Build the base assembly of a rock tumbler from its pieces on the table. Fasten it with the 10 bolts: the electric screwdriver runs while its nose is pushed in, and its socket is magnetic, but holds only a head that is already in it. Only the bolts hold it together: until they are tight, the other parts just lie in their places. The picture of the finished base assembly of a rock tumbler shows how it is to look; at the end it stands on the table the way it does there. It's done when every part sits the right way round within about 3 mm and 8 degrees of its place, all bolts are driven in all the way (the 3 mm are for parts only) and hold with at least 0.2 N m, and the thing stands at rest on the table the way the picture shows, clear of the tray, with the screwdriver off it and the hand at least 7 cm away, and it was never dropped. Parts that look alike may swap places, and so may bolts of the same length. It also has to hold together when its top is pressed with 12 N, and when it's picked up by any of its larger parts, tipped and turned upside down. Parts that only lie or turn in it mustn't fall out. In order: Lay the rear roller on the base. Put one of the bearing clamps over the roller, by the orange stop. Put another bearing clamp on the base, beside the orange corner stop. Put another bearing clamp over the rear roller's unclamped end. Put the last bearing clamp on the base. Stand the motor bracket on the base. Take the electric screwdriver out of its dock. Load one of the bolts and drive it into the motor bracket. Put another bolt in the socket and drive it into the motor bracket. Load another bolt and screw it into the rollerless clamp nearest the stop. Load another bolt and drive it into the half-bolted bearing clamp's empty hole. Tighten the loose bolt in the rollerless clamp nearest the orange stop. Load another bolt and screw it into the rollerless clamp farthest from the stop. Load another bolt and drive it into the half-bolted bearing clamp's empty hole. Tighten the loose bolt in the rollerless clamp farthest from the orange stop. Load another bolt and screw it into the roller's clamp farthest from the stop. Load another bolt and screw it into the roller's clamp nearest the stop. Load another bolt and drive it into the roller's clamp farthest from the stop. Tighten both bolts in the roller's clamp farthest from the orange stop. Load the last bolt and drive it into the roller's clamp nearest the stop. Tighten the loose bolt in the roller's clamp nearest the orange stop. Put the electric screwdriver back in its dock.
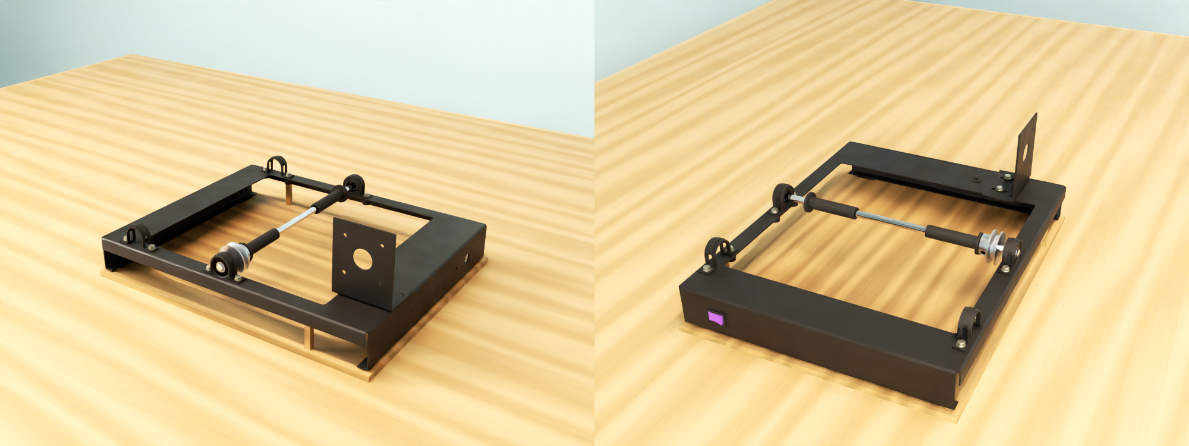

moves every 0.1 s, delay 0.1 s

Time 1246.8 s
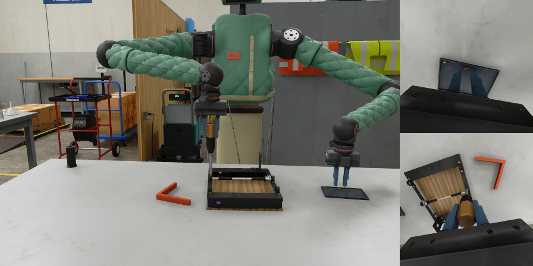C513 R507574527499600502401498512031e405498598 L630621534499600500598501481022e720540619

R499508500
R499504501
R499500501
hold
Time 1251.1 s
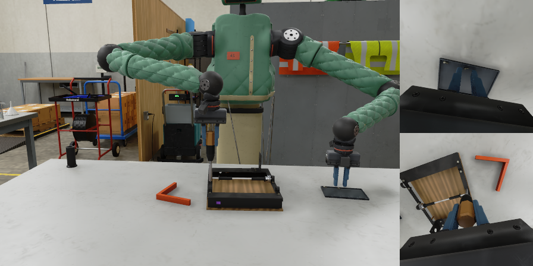C513 R507580527499600501401499513031e406501599 L630621534499600500598501481022e720540619

R500500500
hold
hold
hold
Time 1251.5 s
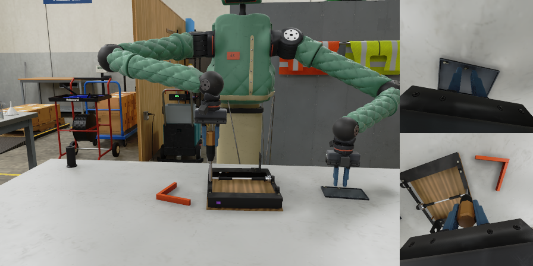C513 R507580527498600502401498513031e406501598 L630622534499600500598501481022e720540619

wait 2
Re503538505
hold
R498503502
R499501501
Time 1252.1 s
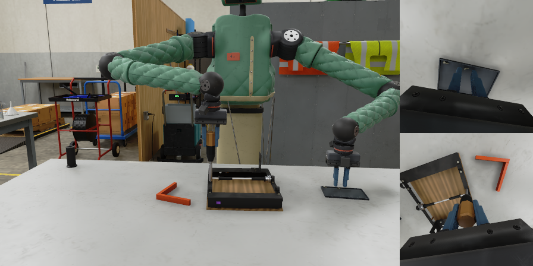C513 R507580527498600502401498513031e406510600 L630622534499600500598501481022e720541619

hold
hold
hold
hold
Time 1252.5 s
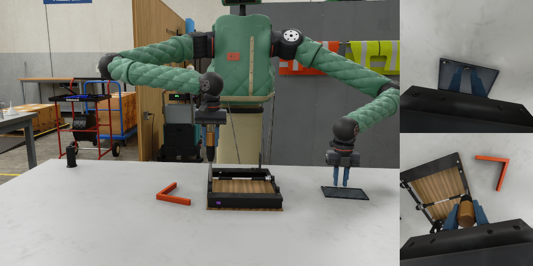C513 R507580527498600501401498513031e406510600 L630622534499600500598501481022e720541619

R499502500
hold
hold
hold
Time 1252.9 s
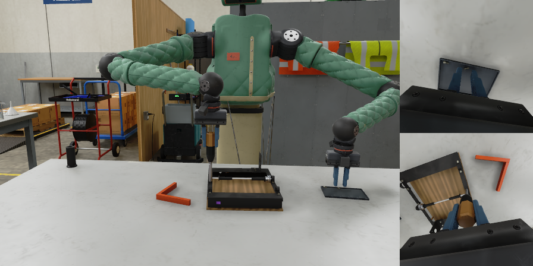C513 R507581527499600502401498513031e406510600 L630622534499600500598501481022e720541619

hold
R499501501
hold
hold
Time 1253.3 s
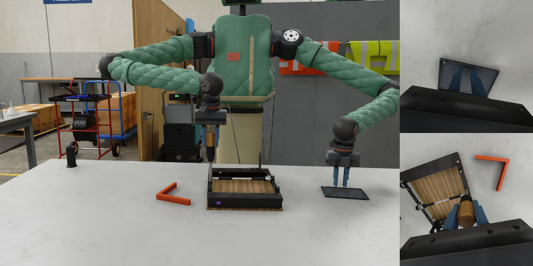C513 R507581527498600502401498513031e406510600 L630622534499600500598501481022e720541619

hold
R499501501
Re505514500
R499499501
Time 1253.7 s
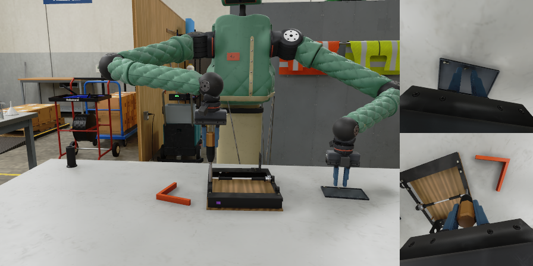C513 R507581527498600502401498513031e406512601 L630622534499600500598501481022e720541619

R499495501
R499491501
R499488501
R499482500
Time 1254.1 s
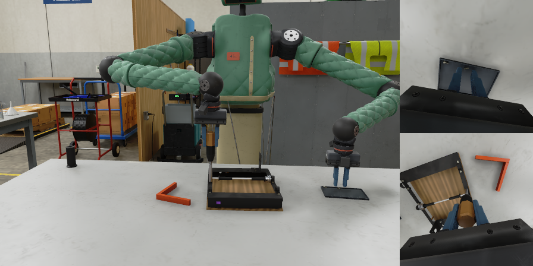C513 R507579527498600502401498513031e406512601 L630622534499600500598501481022e720541619

R500478501
R500478501
R499482501
R499488501
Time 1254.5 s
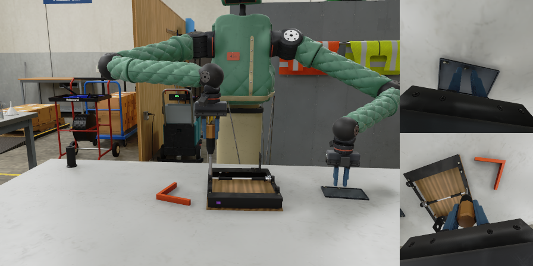C513 R507572527498600501401498513031e405508601 L630621534499600500598501481022e720540619

hold
hold
hold
hold
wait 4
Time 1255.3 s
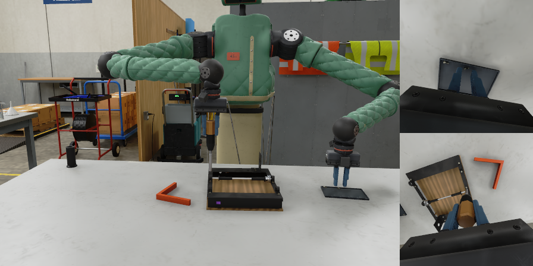C513 R507570527498600501401498513031e405508601 L630622534499600500598501481022e720540619

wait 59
L499499501500500499503
L499501500
L499504500
L499503500500499500495
hold
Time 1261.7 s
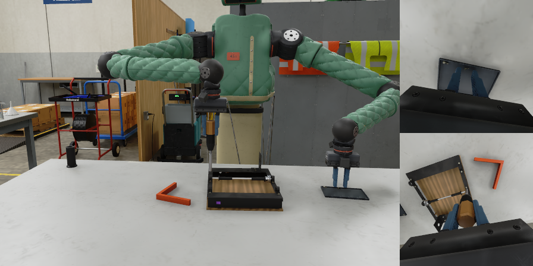C513 R507570527498600501401498513031e405508600 L630623534500600500598500481025e719541619

hold
hold
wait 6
L500499501
L500500501
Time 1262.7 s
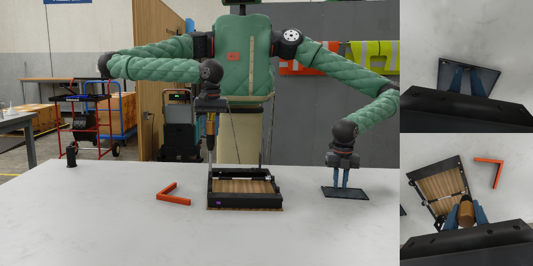C513 R507570527498600501401498513031e405508600 L630623534499600500598501482020e719541619

L500501501
L500502501
L499502501
L499502501
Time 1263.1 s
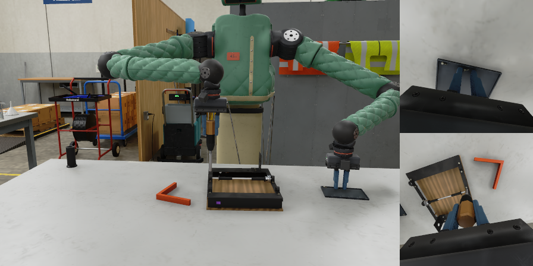C513 R507570527498600501401498513031e405508600 L630625534499600500598501482020e719542619

L499501501
L499500502
hold
hold
hold
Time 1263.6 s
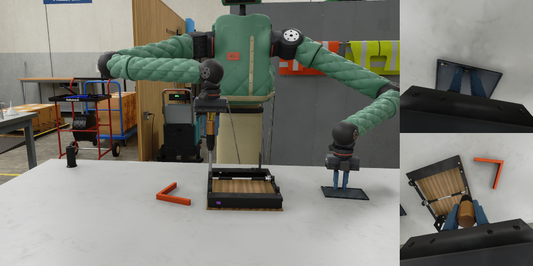C513 R507570527498600501401498513031e405508600 L630625534499600500598501482020e719542619

hold
L500499501500500500497
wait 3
L499499501500500500497
hold
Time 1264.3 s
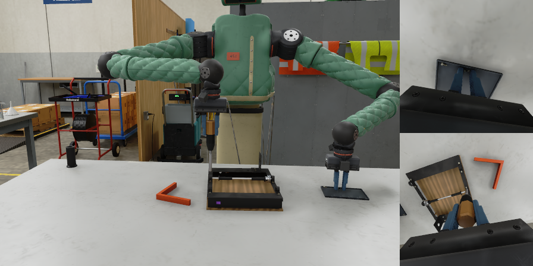C513 R507570527498600501401498513031e405508600 L630625534499600500598501482014e719542619

L499499501500500500497
hold
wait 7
L499497501
L499495499
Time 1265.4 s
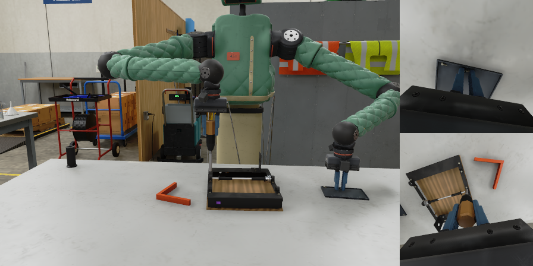C513 R507570527498600501401498513031e405508600 L630625534499600501598501482012e719542619

L499495495
L498496492
L498497490
L498498489
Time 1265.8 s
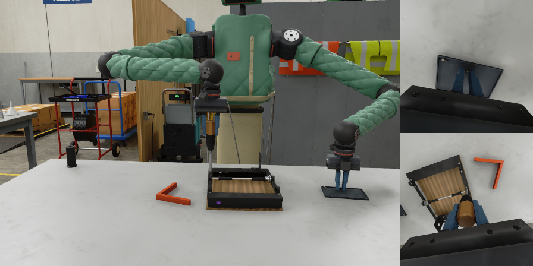C513 R507570527498600501401498513031e405508601 L630624530499600501598501482012e717543617

L498499489
L498499491
L499500494
L499502498
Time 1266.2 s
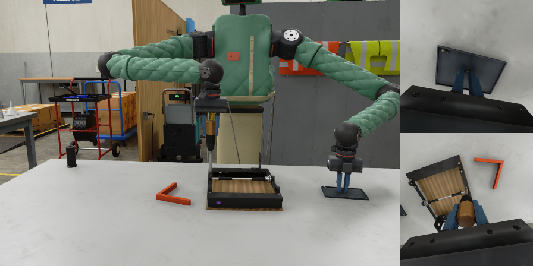C513 R507570527498600501401498513031e405508600 L629625526499600501598501482012e715544615

hold
hold
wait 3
L499499501499500500508
hold
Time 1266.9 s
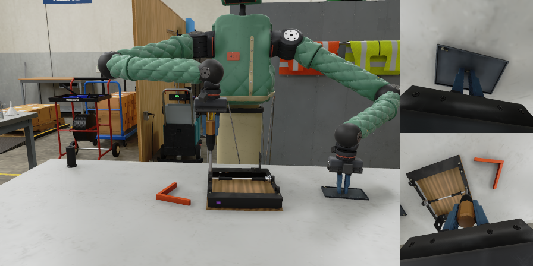C513 R507570527498600501401498513031e405508600 L629625526499600500598501482012e715544615

hold
hold
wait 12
L500496501500502500500
L500492501500506500500
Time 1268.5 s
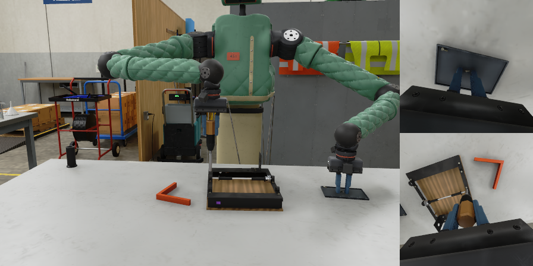C513 R507570527498600501401498513031e405508600 L629625526499600500598501481020e715544615

L501490501500514500503
L501493502500524500503
L501496502500525500496
L501498502500517500500
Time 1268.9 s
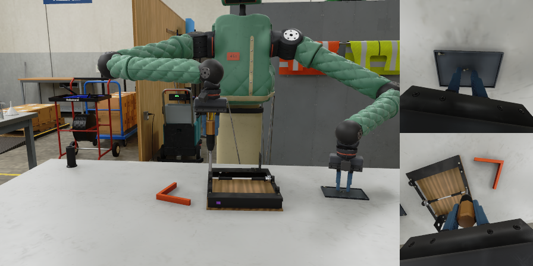C513 R507570527498600501401498513031e405508601 L630623526499600500589501454023e716541614

L500498501500510500500
L500498501500507500500
L500498501500507500500
L500498501499507500500
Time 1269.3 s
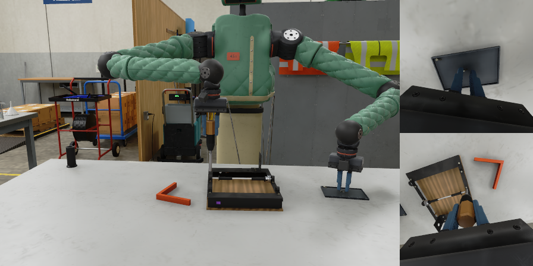C513 R507570527498600501401498513031e405508601 L631623526499600501582501443016e717540614

L500497501499507500500
L498497501500508500500e497488487
L498498500500508500500e499471477
L499498500500507500503e499463473
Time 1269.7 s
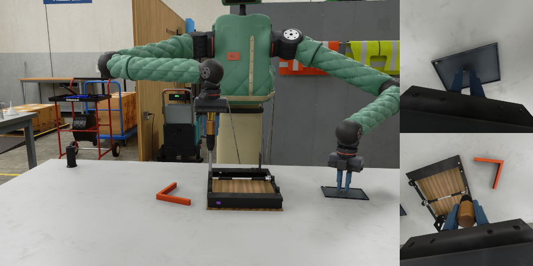C513 R507570527498600501401498513031e405508601 L630623526499600500575501434016e718533610

L497498501500505500500e497466474
L496497501500504500500e494467475
L498498502500504500495e493469477
L503497502500503500500e494467478
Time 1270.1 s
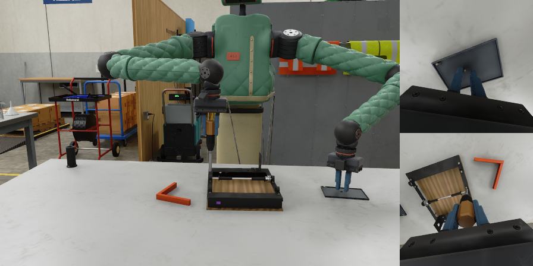C513 R507570527498600501401498513031e405507601 L630623526499600500570501428019e718517602

L500499502500503500500e490466475
L492500502501504501505e483464469
L490500503501505501500e478460465
L498498502500504500500e478457468
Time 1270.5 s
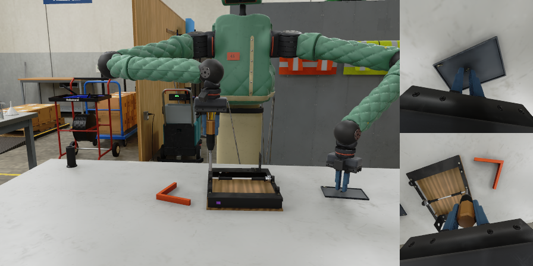C513 R507570527498600501401498513031e405508601 L628624526498600501565502424014e713501591

L509494500500502499500e478453472
L508495501500501499500e476459474
L501498503500502500500e473468473
Le471475474
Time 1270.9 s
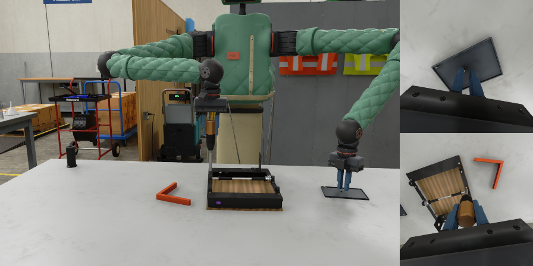C513 R507570527498600501401498513031e405507601 L631623526499600500563501422014e706482583

Re504505496 L500498501500501499500e471475476
L503495499e471474478
L504498500
Le490497492
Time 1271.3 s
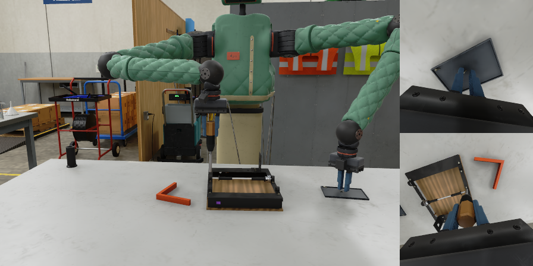C513 R507570527498600501401498513031e405508601 L632622526499600500562500422014e698471577

hold
hold
hold
hold
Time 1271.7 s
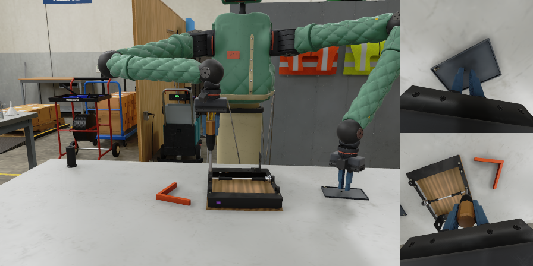C513 R507570527498600501401498513031e405507601 L632622526499600501562501422014e697470576

hold
hold
hold
hold
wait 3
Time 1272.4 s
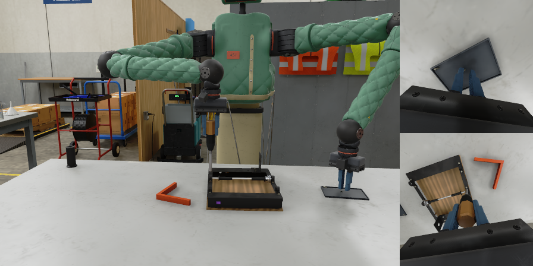C513 R507570527498600501401498513031e405507601 L632622526500600501562501422014e697470576

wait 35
L500498502500499499496
L500496502500493499500e504514502
L499494502500484500500e515524510
L500495502500474500500e521534516
L500496501500468500500e520539517
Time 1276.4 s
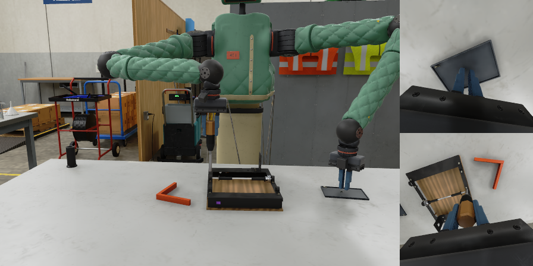C513 R507570527498600501401498513031e405507601 L632621526500600501574501433010e704477581

Re504504497 L500500502500465500500e519544518
L499497501500464500500e513534514
L500498501500463500500
L499501502500464500500
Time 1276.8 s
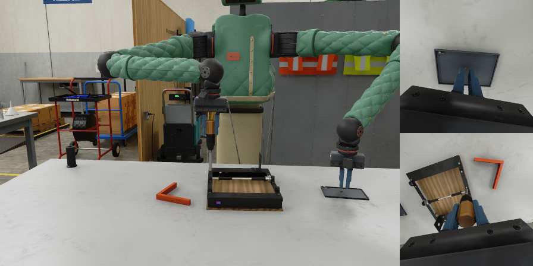C513 R507569527498600501401498513031e405506601 L631621527499600501598501479010e711490588

L499498501500463500500
L499498501500464499500
L499498501500463499500e495505496
Re505504497 L499498501500463500500
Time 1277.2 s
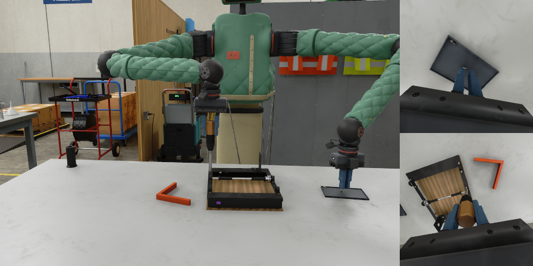C513 R507570527498600501401498513031e405506601 L630621527500600500594500533010e712492590

L500498501499464500500e496505497
L501500502500463500500
L499498501500463500500
L499500502500464500500e495507495
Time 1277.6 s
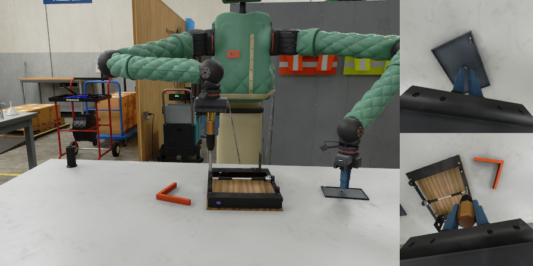C513 R507570527498600501401498513031e405506601 L630621526499600500563501577010e713494591

L499498501500464500500
L499497501500464500500
L499497501500464499500
L500499502500464499500e495506495
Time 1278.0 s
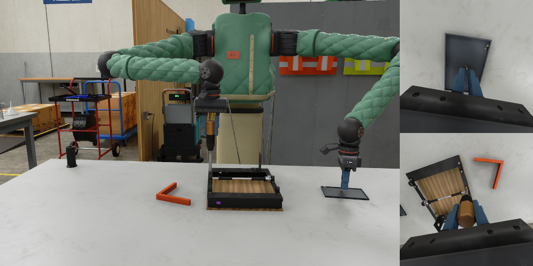C513 R507570527498600501401498513031e405507601 L629621525499600499515501599010e714496592

L500499502500463500500
L500498501500463500500
L500499501500463500500e496506497
L499499501500464500500
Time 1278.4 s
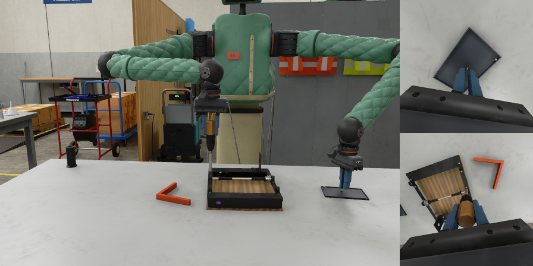C513 R507570527498600501401498513031e405507601 L630621525500600499461501592010e715497593

L499498501500464500500
L500499502500463500500e496507497
L500498502500463500500
L500498502500463500500
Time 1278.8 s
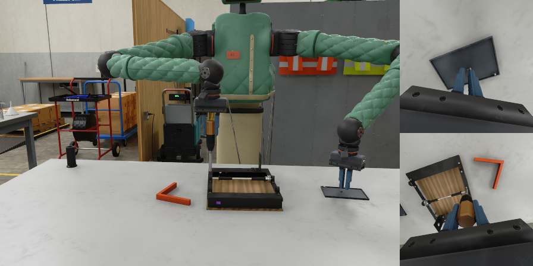C513 R507570527498600501401498513031e405507601 L630621524500600499420501560010e715498594

L500499502500463500500e496507497
L499499501500463500500
L499498501500464500500
L499498501500464500500e496507496
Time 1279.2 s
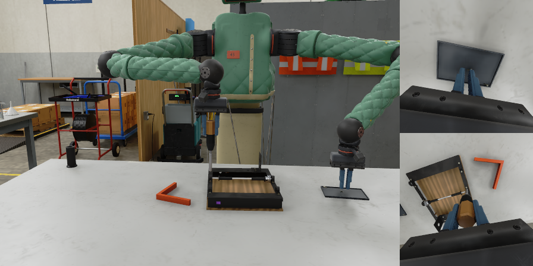C513 R507570527498600501401498513031e405507601 L631622524501600499400501509010e716501595

L500498501500463500500
L500498501500463500500
L500498501500464500500e495506497
L499499502500464500500
